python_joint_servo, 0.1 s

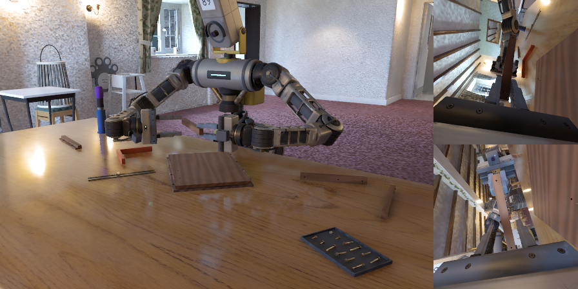R joints 62 5 -58 46 140 -101 0, 421 64 891, -70 71 0, 0 0 -100, 44. L joints 17 55 -21 102 145 -59 6, 425 167 891, 16 -99 0, 0 0 -100, 19. Torso joints 283. Base. Camera 1310 906 1151, -77 -59 -26, -61 79 0
right.servo_j([1.082, 0.084, -1.010, 0.808, 2.448, -1.767, -0.008])
right.gripper.move(0.044)
left.servo_j([0.288, 0.967, -0.370, 1.777, 2.523, -1.033, 0.107])
left.gripper.move(0.019)
torso.move(0.283)
base.move(0.000, 0.000, 0.000)

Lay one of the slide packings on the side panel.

right.servo_j([1.061, 0.091, -1.010, 0.870, 2.442, -1.725, 0.013])
left.gripper.move(0.001)
